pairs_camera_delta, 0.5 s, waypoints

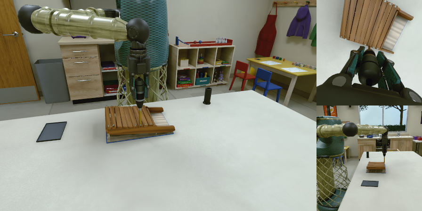R -76 -52 774, -2 89 45, 95 -12 28, 35. Base. Camera 517, 2 -89 -45

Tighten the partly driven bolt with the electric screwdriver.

position x=+0 y=-1 z=-1 rotation rx=+1.0 ry=-51.8 rz=-25.9 grip=-10 | base forward=+0 left=+0 turn_left=+0.0
